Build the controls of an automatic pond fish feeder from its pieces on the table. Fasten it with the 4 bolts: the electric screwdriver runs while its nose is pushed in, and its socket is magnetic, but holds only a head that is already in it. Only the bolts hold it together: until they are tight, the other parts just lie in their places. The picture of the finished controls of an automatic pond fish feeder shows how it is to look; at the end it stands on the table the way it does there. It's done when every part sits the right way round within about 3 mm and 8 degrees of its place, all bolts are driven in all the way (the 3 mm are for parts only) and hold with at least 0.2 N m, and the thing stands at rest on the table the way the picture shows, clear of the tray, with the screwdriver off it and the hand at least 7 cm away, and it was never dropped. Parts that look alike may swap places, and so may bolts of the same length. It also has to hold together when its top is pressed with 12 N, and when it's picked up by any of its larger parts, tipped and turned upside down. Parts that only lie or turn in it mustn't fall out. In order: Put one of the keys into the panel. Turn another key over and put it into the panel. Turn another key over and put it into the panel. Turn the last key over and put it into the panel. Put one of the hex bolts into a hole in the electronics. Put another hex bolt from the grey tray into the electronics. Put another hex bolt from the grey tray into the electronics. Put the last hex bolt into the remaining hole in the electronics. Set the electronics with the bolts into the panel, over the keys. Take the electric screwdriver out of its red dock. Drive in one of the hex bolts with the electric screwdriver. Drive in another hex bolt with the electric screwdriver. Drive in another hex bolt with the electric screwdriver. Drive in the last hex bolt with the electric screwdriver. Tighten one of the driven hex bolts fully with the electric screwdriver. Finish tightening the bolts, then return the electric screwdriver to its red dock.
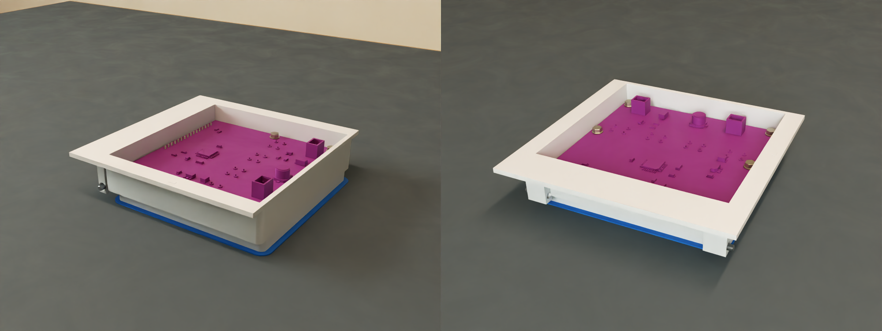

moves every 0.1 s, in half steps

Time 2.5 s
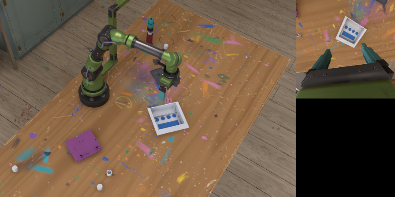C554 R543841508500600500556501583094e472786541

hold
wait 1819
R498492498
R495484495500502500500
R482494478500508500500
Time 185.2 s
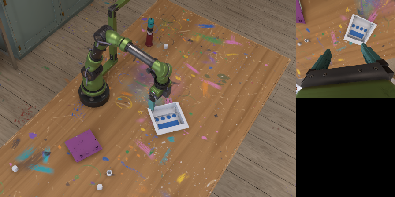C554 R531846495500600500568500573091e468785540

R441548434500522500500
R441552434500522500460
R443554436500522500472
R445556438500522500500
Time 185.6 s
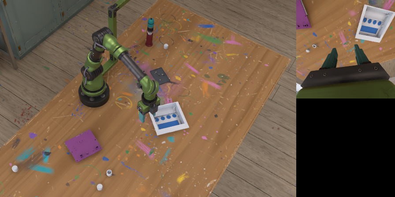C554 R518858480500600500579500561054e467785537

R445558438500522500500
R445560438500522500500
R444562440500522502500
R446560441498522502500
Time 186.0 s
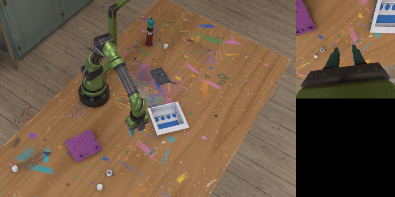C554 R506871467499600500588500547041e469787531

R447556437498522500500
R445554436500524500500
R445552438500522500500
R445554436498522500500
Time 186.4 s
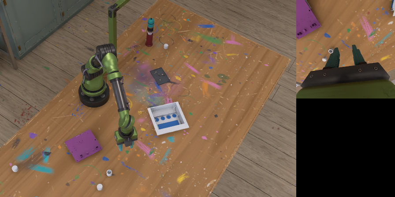C554 R495883453500600501595500531041e471792521

R447556435498522500500
R449556437500522500500
R452554442500520500500
R457552447498518500500
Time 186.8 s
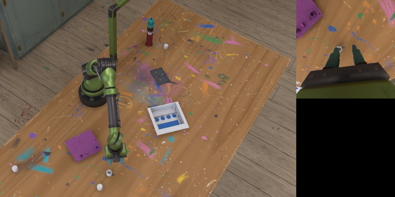C554 R484895440500600501599500516041e473799508

R462548452498516500500
R472540464500512500500
R484532479500506500500
R494520489
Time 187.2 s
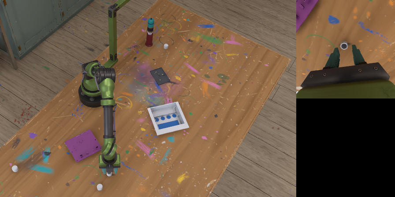C554 R479903433500600501600500509041e472806500

hold
hold
hold
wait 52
R498506502
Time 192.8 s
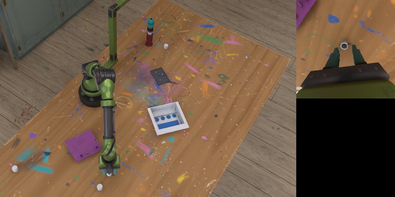C554 R479904433500600501600500509041e472807500

R496516501
R496522499
R496524497
R498516498
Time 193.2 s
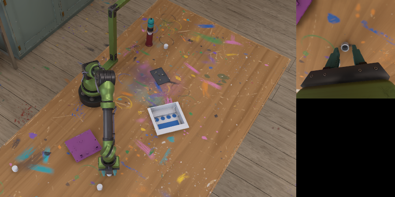C554 R478907433500600501600500509041e472809498

hold
R500500500
R500500500498500500478
hold
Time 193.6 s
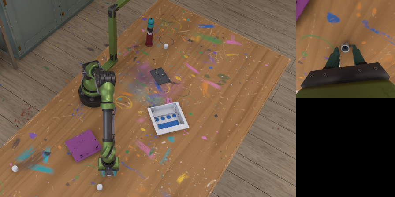C554 R478909433500600500600500509041e472809498

R500500500
hold
hold
hold
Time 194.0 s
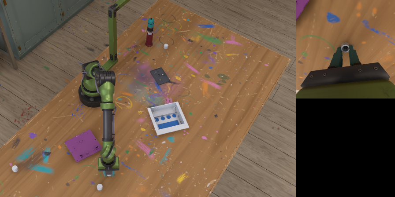C554 R478909433500600500600500509024e472809498

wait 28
R500498500
R500488500
R502472500500498500500
R507452507500494500500
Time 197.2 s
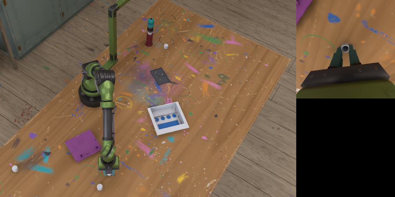C554 R478907433500600500600500509024e472807499

R515436519500488500500
R531438541502476500500
R548450560502462500500
R557468574500454500500
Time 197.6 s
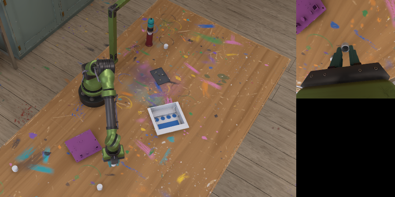C554 R484893441500600500596500527024e471799508

R558484578500450500500
R559494583500450502500
R561498583502450500500
R561500583502448500500
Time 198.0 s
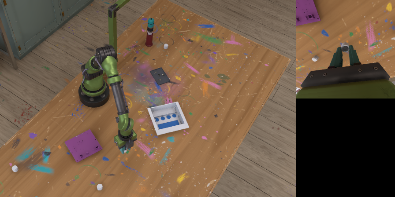C554 R497891459500600500580500561024e471792520

R560500581500448500500
R560500579500450500500
R560500579500450500500
R562500581502450500500
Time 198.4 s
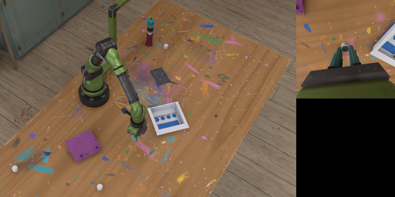C554 R509891474500600499555501584024e471789527

R562500581502448500500
R562500581500448500500
R560498581500450498500
R556502580500452498500
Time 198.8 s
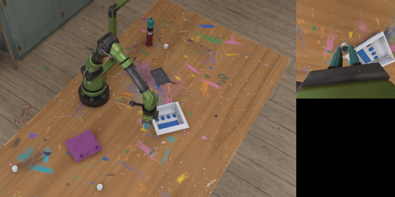C554 R522891492500600499518501598024e473788532

R552508577500452500500
R551518573500456500500
R549524564500460500500
R539534550500468500500
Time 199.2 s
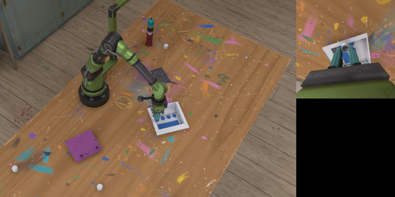C554 R535894510500600499480501598024e478789534

R528542536502478500500
R515540519502488498500
R505532507500496498500
R500518502
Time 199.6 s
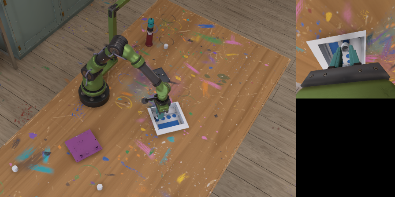C554 R538903515500600500470500595024e484792532

hold
hold
hold
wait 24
R498508500
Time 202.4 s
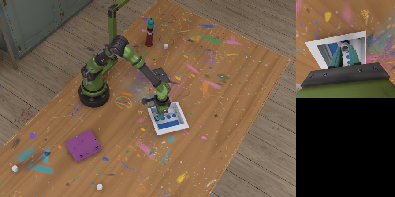C554 R538903515500600500470500595024e484793532

R496516499
R496520501
R498518502
R500512502
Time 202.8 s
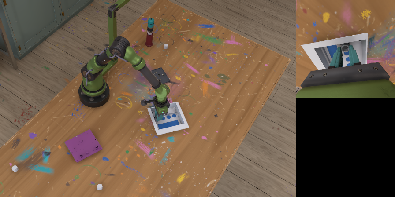C554 R538907515500600500470500595024e486794531

R500508500
hold
R498502500
R500502500
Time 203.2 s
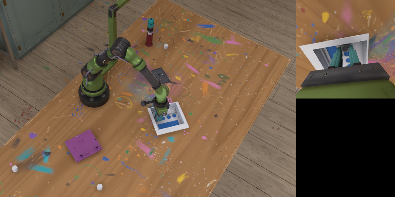C554 R538908515500600500470500595024e486794531

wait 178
R500500500500500500515
R500500500500500500508
hold
hold
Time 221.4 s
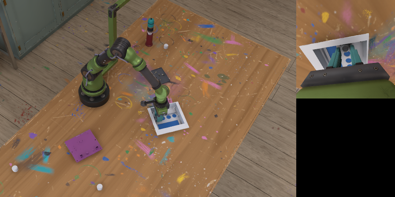C554 R538908515500600500470500595038e486794531

R500496500
R500484500
R497468493
R490452480499498504500
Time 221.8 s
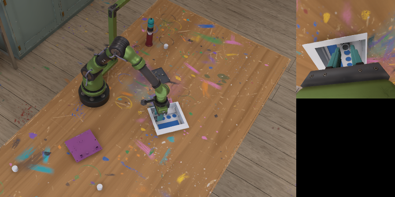C554 R537905515500600500470500595032e484793532

R475444461498496510509
R457454439495496513500
R443470424495494517500
R441484417495494517500
